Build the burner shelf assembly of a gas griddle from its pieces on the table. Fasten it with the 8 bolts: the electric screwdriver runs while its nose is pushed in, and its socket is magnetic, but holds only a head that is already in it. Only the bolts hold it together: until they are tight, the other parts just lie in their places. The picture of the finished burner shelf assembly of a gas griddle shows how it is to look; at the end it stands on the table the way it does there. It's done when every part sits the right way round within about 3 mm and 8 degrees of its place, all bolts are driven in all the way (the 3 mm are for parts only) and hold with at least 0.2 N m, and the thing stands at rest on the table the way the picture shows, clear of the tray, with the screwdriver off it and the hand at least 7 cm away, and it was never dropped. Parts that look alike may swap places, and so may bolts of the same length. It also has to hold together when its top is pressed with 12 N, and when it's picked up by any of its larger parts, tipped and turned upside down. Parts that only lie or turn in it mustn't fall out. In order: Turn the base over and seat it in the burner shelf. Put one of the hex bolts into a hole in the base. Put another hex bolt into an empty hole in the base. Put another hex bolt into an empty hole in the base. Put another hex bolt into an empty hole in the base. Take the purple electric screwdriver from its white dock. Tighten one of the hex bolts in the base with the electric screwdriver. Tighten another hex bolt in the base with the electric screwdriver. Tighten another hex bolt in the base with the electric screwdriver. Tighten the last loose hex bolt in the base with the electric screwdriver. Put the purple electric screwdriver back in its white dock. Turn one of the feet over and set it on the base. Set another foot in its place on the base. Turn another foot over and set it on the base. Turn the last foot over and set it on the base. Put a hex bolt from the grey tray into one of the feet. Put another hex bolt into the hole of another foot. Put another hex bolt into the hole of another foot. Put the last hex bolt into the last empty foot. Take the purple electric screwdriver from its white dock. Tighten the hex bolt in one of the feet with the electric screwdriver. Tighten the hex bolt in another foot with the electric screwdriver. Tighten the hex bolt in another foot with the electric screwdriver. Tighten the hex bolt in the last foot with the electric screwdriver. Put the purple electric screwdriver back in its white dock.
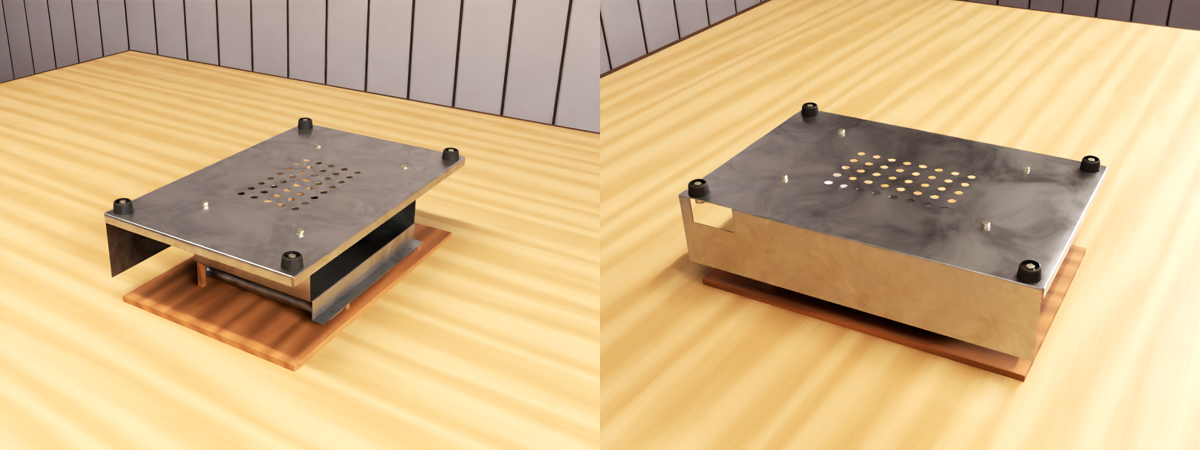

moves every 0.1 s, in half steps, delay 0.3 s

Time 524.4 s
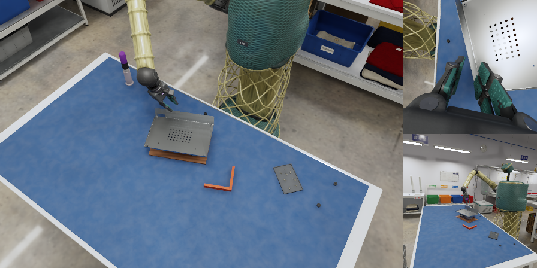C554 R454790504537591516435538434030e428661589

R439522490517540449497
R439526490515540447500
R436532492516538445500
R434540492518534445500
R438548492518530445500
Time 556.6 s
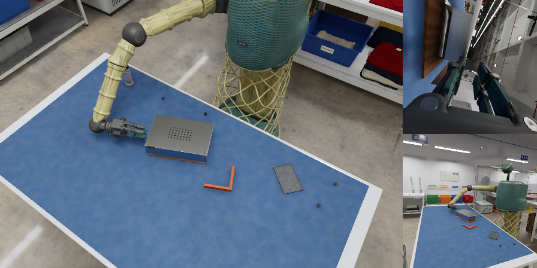C554 R418817485598500480500400500025e415736566

R498444500
R500458498
R502472500
R502486500
R500496500
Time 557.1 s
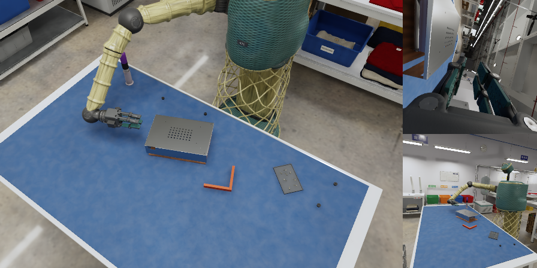C554 R417798485598500480500400500025e413720570

hold
hold
hold
B494500500
B481500500
R504496504500500502500 B467500500
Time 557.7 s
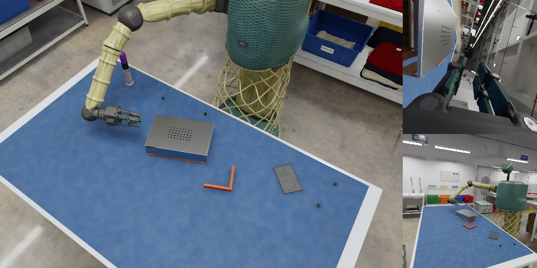C554 R417795485598500480500400500025e413717571

R508490506500500502500 B456500500
R508490506 B449500500
B447500501
B452500501
B463500500
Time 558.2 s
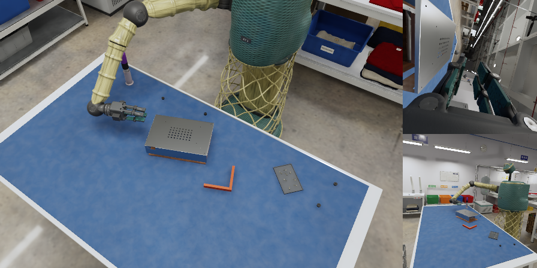C554 R422796493598500480500400500025e421717582

B478500500
B492500502
R507504484500498500500 B499500511
R524504467500494500500 B500500526
R551498449500490500500 B500500540
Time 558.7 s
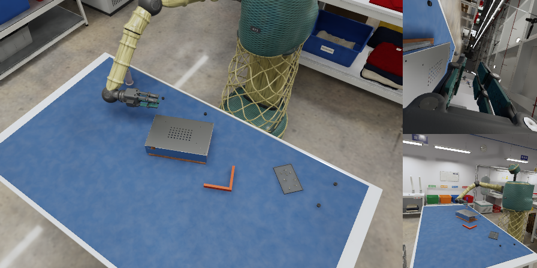C554 R437794515598500480500400500025e433717600

R568496442500488500500 B500500551
R568500444502490500500 B500500561
R557502456500492500500 B501500568
R548500469500492500500 B501500572
R537500480500494500500 B500500573
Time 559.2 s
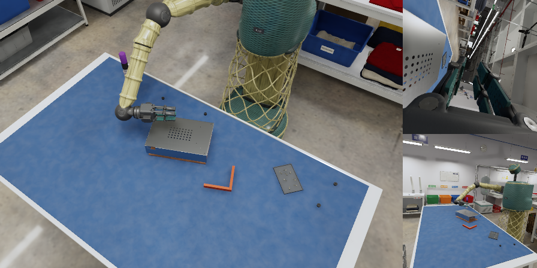C554 R464795489600500498500400500025e447720575

R523498491 B500500570
R500496502 B500500565
R477498509500504500500 B500500556
R457500513500508500500 B500500545
R439498518500510500500 B500500532
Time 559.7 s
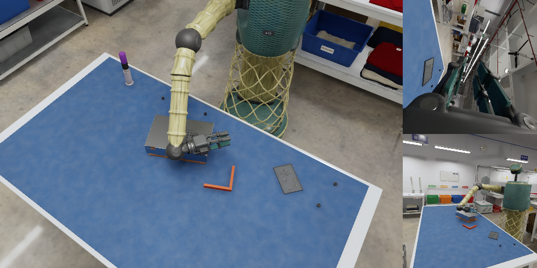C554 R520795457596500528500400500025e483724534

R424498523500510500500e455476521 B500500517
R416500525500512500500
R420500523500512500500
R445500517
R473498508500502500500
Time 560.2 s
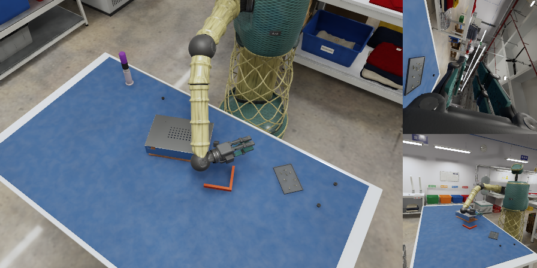C554 R544795450592500539500400500025e494720522

R492500503
hold
hold
hold
hold
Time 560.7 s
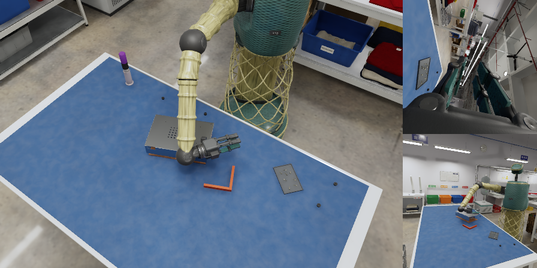C554 R531795454594500533500400500025e485717526

hold
hold
hold
hold
hold
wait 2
